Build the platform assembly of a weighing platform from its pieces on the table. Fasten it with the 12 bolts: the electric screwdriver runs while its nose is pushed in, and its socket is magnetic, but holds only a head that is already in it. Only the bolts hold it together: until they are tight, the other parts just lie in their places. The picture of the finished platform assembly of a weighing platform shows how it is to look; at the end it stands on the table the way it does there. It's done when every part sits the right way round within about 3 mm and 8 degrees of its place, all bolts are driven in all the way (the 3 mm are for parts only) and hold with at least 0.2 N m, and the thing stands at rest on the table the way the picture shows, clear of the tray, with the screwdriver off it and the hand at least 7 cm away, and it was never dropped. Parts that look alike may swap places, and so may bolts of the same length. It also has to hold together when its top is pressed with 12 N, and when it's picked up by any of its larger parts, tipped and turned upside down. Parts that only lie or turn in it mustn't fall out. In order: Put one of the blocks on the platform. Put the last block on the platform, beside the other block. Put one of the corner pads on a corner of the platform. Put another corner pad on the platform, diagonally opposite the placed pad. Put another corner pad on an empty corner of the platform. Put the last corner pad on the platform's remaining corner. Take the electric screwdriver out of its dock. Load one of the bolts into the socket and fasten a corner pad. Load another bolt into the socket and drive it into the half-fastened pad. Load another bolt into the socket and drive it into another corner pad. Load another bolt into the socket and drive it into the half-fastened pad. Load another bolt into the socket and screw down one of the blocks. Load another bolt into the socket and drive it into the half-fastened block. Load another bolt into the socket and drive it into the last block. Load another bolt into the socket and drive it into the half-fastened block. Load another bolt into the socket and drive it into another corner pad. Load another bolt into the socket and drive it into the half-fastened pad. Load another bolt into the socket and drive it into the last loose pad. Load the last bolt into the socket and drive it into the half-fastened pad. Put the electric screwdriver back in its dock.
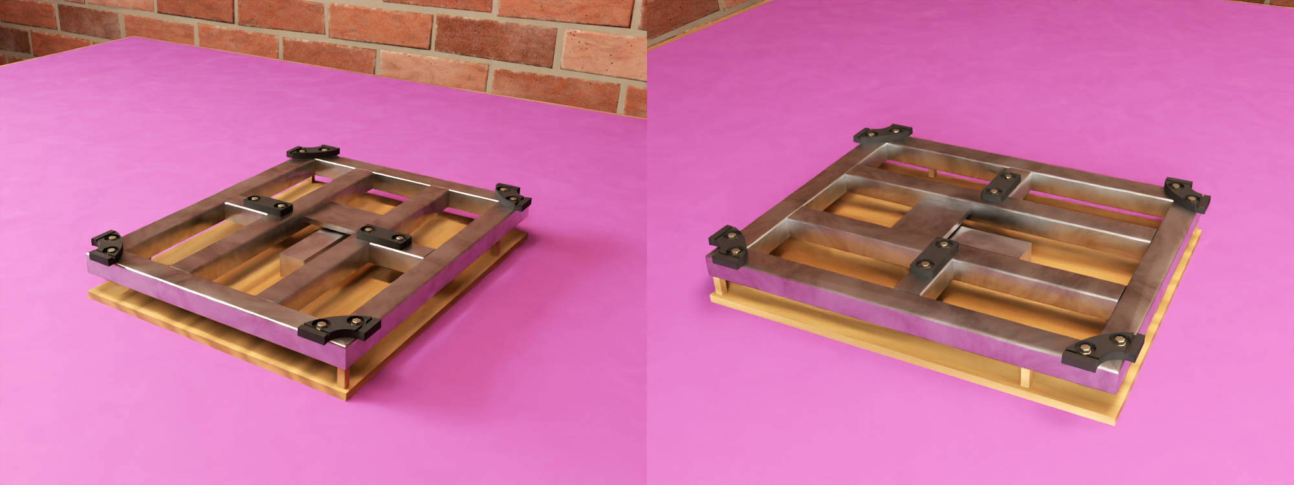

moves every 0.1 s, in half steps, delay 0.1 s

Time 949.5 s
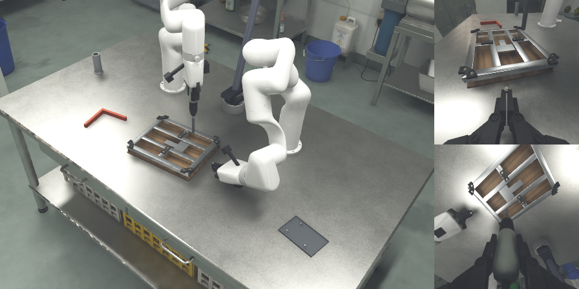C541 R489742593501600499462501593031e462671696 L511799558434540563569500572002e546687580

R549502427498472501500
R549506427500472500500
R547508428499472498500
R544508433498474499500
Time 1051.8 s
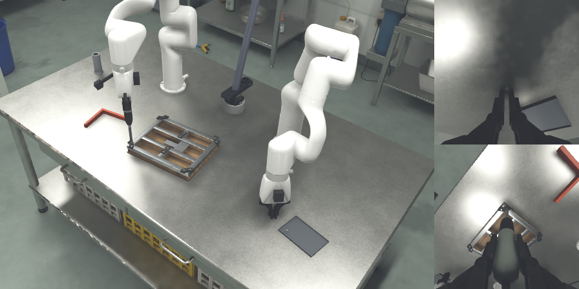C541 R425753593500600499485501599031e454671694 L562806509501598480600501509007e596675581

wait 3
R500502500 L502500499
R500506500
R500508500
R500508500 L499500498
R502514499 L499502498
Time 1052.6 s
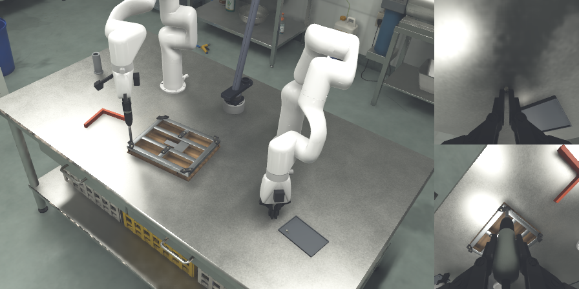C541 R425754593500600499485501599031e454671694 L562806509501598480600501509007e596675581

R502518499 L499504498
R502518499
R501520502
hold
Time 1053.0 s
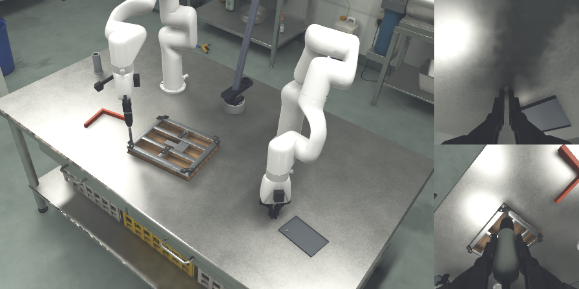C541 R425755593500600499485501599031e454672693 L562806509501598480600501509007e596675580

hold
hold
hold
R501518502
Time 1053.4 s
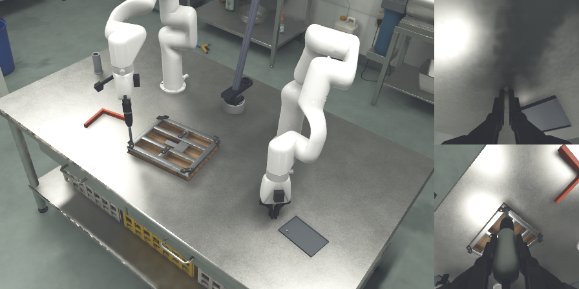C541 R425755593500600499485501599031e454672693 L562806509501598480600501509007e596675580

hold
hold
hold
hold
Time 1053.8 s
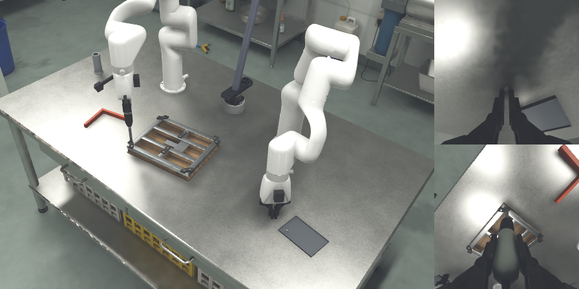C541 R425755593500600499485501599031e454672693 L562806509501598480600501509007e596675580

hold
hold
hold
hold
